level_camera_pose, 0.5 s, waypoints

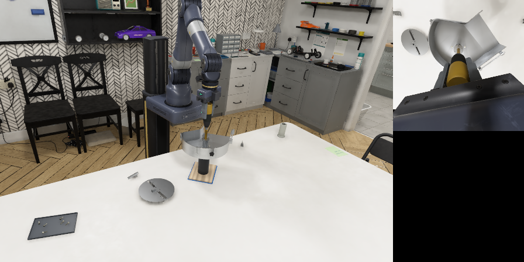R 72 465 1049, 0 100 0, 65 0 76, 36. Base. Camera 776, 2 46 89, 100 -5 0
R518616512500600500565500576036 B500500500

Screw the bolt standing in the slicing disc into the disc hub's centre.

R518617512500600500565500576000
